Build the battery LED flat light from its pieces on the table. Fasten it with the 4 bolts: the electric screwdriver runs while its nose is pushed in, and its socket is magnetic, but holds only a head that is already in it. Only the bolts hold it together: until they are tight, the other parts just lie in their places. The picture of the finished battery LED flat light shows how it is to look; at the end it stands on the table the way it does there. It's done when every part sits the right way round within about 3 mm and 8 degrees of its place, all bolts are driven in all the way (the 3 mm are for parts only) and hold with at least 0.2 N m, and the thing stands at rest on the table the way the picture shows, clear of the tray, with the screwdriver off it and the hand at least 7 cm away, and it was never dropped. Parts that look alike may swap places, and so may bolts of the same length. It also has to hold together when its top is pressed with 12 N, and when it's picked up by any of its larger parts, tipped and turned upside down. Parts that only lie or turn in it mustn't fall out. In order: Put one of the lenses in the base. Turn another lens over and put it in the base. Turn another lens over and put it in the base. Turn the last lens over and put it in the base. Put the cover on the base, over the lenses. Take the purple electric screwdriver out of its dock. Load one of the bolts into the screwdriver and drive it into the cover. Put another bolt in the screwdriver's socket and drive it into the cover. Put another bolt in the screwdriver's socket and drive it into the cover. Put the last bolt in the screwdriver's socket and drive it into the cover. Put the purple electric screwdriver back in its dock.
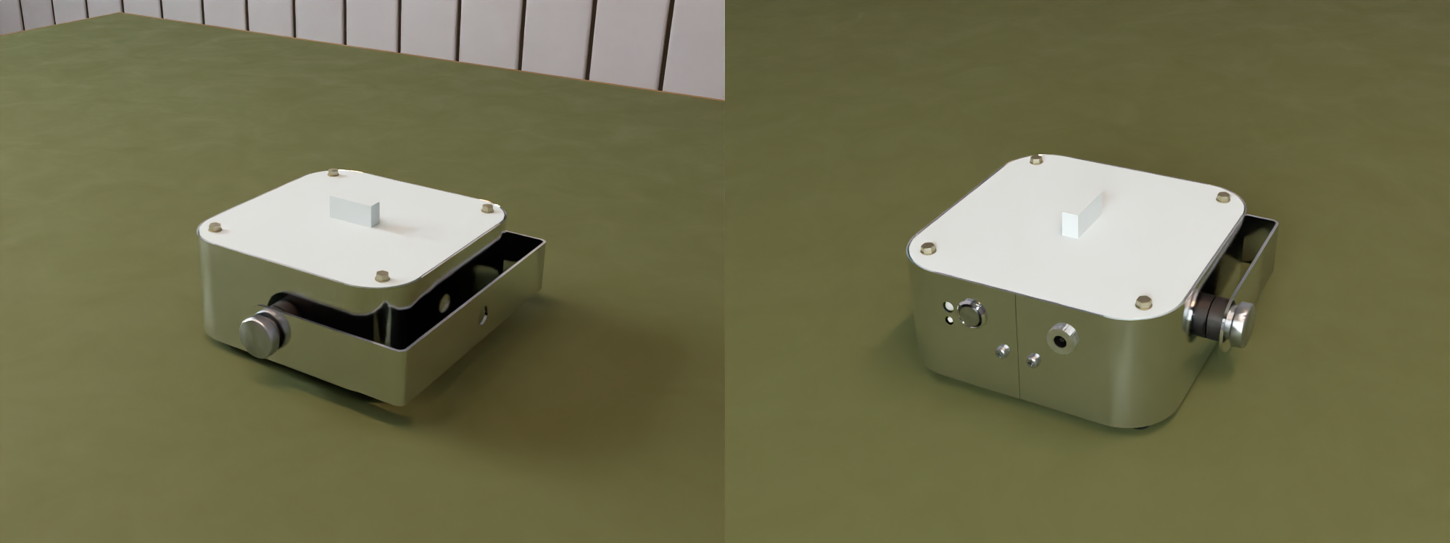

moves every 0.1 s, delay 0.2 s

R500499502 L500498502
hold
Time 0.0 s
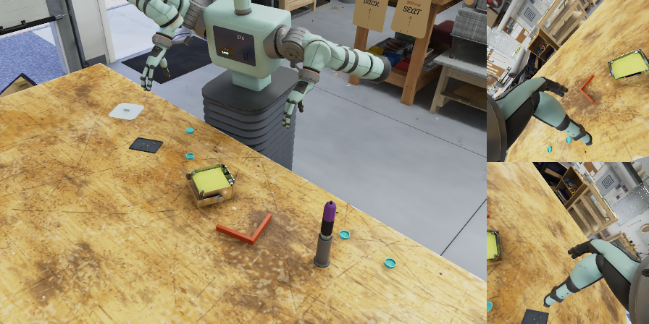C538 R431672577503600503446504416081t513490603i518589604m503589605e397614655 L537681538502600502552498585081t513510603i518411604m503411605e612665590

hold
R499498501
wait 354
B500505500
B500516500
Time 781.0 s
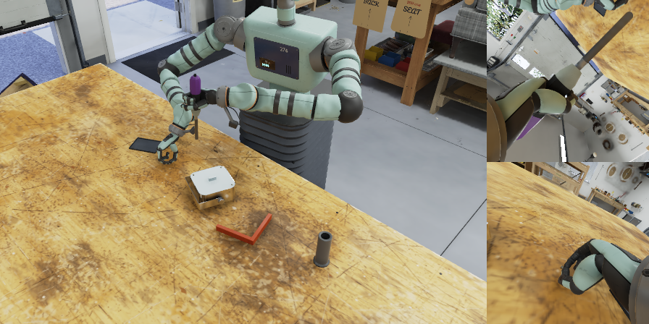C538 R432755573515594468410499456000t515533590i516544592m506537559e424703669 L453667534413506451550505413000t531445586i517470560m505471559e575663525

R502475498495499497500 Lm500491489
R503472496491499495500
R503472496489499493500e493489508 Lt497493495
R503474496488499493500
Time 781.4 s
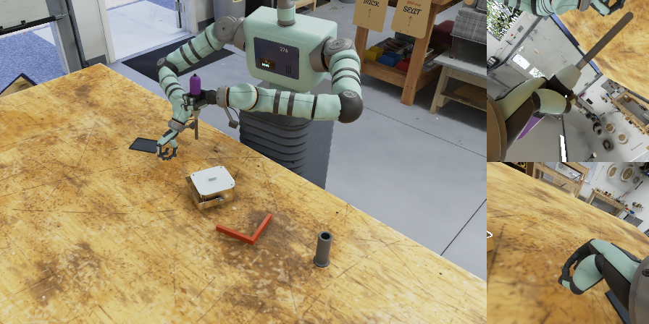C538 R432749572517592465411499455000t515533590i516544592m506537559e423701670 L453667534413506451550505413000t531445586i517470560m504471559e575663525

R503479496488498493500
R503484496488498493500
R502488496487498493500
R502491497487498492500 Lt498494496
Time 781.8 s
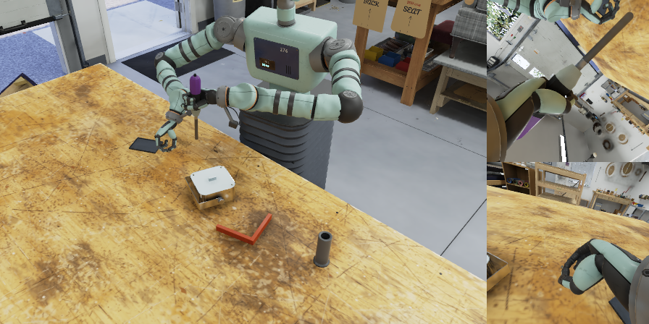C538 R434738570526583450412500453000t515533590i516544592m506537559e421698674 L452667534413506451550505413000t530445585i517470560m504471559e575663525

R501493498488499493500 Lm501491489
R502494498488499493500t500501500
R503495498488498493500
R503497498488498493500e507509508
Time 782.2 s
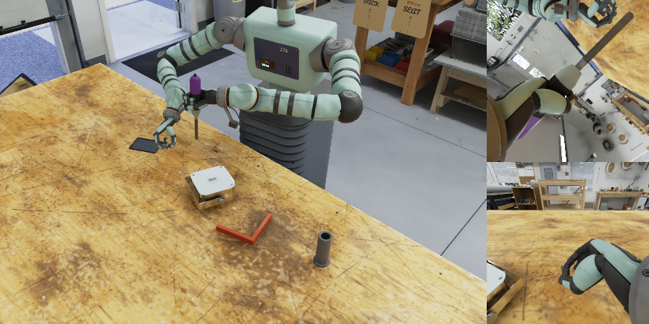C538 R434733568536569437413501451000t515533590i516544591m506537559e422699679 L453667534413506451550505413000t530445585i517470560m504471559e575663525

R502498497488499493500
R502499497488499493500
R502498497487499493500
R503498497487499493500
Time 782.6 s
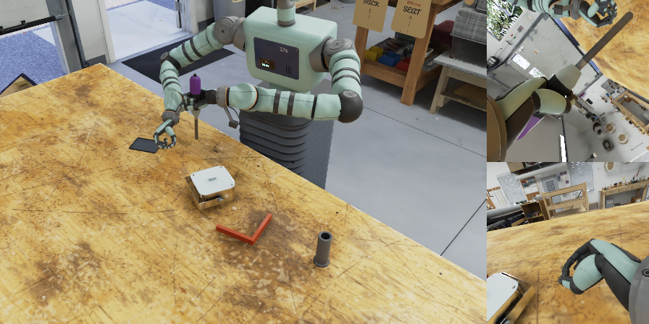C538 R435732566544552427414501449000t515533591i516544591m506536559e426703683 L452667534413506451550505413000t530445585i517470560m505471559e575663525

R503499497488499493500 Lm500490490
R503498497488499493500
R503496497488499493500
R503495497488498493500 L501498502m499491489
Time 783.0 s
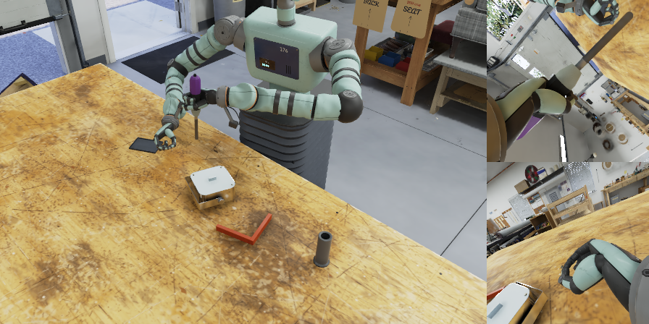C538 R436731564550533420415500447000t515533591i516543591m506536559e432711685 L452667534413506451550505413000t530445585i517470560m505471559e575663525

R503494497487498493500 L494496506500498499500
R503493496487499493500 L485494512499495498500
R503492496488499493500 L475495519499492498500e464534511
R503491496488499492500 L469498523499489498500
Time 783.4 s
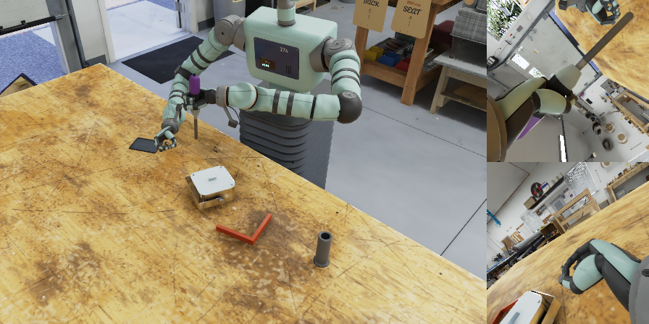C538 R437728562555512417417499445000t515533591i516543591m506536559e440719685 L451667535414506450551505414000t530445585i517470560m504471559e573665525

R504491495487499492500 L467499524498487497500
R505490494487499493500 L468498524498486497500
R505490494489499494500 L472497521499488498500
R504490495491499495500 L477497518499491499500m501491490
